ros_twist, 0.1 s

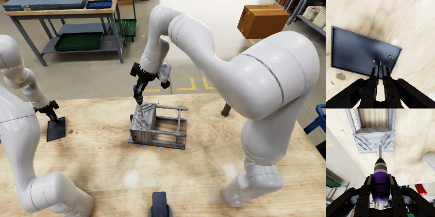R 410 63 340, 10 37 -92, -97 26 0, 33. L 520 584 35, 0 0 -100, 82 57 0, 8. Camera -84 -5 821, 63 -4 -77, -7 -100 0

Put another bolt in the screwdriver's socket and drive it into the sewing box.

right_twist: {linear: {x: 0.000, y: 0.000, z: 0.000}, angular: {x: 0.00, y: 0.00, z: 0.00}}
right_gripper: {position: 0.022}
left_twist: {linear: {x: -0.004, y: 0.002, z: -0.018}, angular: {x: 0.00, y: 0.00, z: 0.00}}
left_gripper: {position: 0.009}
